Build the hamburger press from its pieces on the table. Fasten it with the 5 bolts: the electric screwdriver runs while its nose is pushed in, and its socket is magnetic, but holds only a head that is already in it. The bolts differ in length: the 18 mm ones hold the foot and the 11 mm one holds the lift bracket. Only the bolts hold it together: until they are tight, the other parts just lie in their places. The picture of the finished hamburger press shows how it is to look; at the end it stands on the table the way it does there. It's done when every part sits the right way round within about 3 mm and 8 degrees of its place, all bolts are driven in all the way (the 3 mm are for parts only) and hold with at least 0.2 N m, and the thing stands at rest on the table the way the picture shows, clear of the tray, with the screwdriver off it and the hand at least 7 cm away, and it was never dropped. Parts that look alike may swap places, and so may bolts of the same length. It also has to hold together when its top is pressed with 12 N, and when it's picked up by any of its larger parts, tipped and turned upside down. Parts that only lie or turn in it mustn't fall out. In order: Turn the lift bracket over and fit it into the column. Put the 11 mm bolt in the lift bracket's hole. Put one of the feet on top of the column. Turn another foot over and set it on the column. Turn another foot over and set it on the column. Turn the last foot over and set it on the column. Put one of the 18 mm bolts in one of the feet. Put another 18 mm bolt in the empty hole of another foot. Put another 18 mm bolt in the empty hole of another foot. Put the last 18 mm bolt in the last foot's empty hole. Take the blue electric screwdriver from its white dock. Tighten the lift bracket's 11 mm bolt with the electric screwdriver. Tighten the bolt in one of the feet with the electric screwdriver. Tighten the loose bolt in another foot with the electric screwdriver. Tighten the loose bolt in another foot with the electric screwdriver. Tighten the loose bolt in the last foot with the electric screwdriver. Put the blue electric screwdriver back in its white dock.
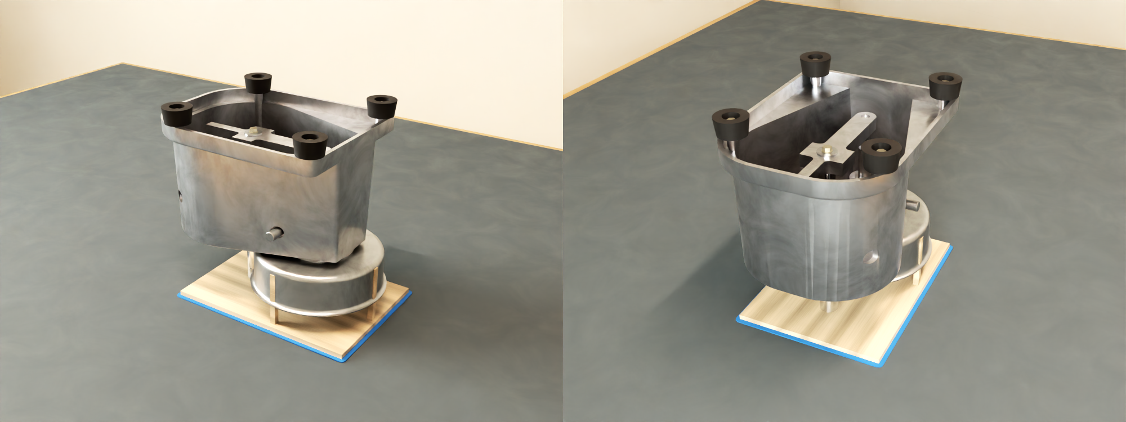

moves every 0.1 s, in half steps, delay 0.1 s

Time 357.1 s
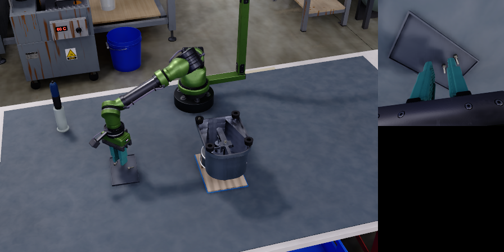C538 R433794571502600500418502557024e497710605

R500506500
R500502500500500502500
hold
hold
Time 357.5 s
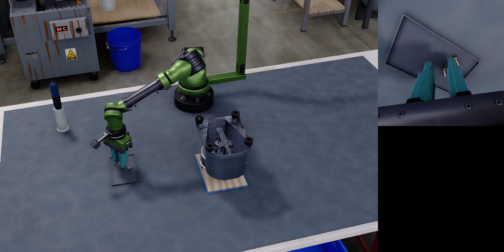C538 R433796571500600500420500560024e499712604

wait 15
R500504502500500500489
R499512504500500498500
R499518504
R500516502
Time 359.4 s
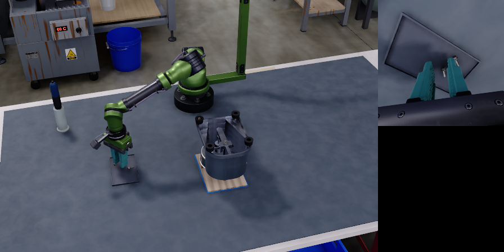C538 R433797572500600500420500560024e499712604

R500512500
R500508500
R500506500
R500506500
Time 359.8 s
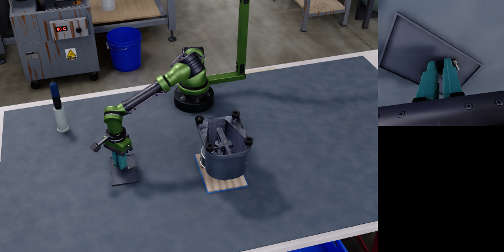C538 R433799572501600500420500560013e498714604

R500506500
hold
R500500500498502500487
hold
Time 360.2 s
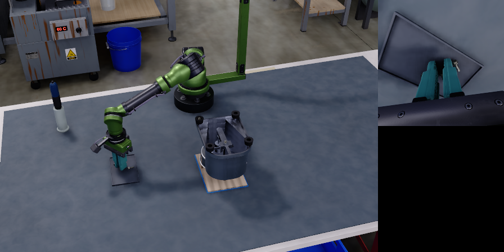C538 R433800572501600500420500560013e498714603

R500500500500500500500
hold
hold
hold
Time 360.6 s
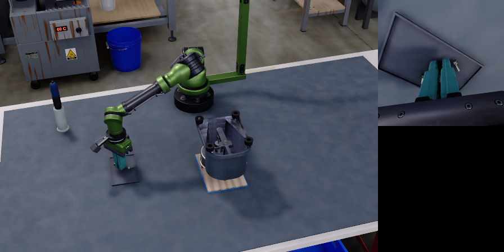C538 R433800572501600500420501560008e498714603

hold
hold
hold
Re495492505
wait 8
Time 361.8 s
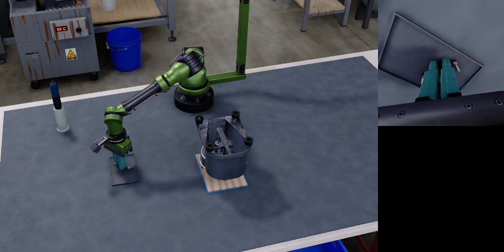C538 R433800572501600500420501560008e497713604

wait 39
R500498500
R500486500500496498500
R500468498499492494500
R505446497498480485500
R511428497496466476500
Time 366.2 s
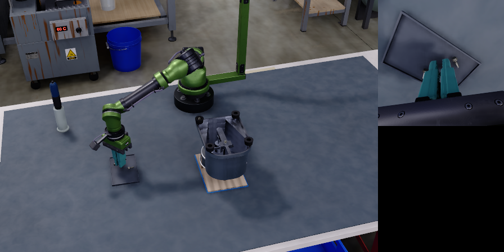C538 R433796572504600500417504556008e496711605

R521412491493454471500
R532402487490448467500
R543402484484446463500
R554408480480448462500
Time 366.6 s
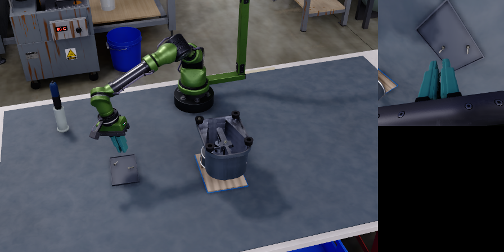C538 R439776570527596498406526523008e487701612

R565416477476448463500
R577422473472448464500
R581426471470450464500
R582430469468454463500
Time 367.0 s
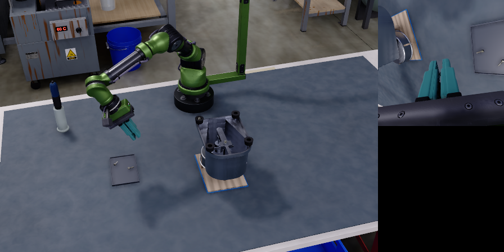C538 R454757565552585496416551479008e480696619

R585436463463456464500
R590442460459458465500
R590448462455462464500
R589452464453464464500
